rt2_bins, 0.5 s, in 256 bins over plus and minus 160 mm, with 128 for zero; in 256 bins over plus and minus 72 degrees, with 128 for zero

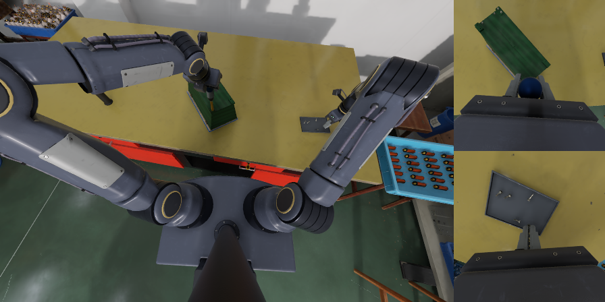R 481 -489 805, 0 4 -100, 47 -88 -3, 2. L 478 87 1035, 47 -12 -87, -26 -97 0, 35. Base. Camera 30 2 1470, 39 2 -92, 5 -100 0

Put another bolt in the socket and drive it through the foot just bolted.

0 122 206 170 162 117 154 254 128 128 128 128 128 128 255 128 128 128
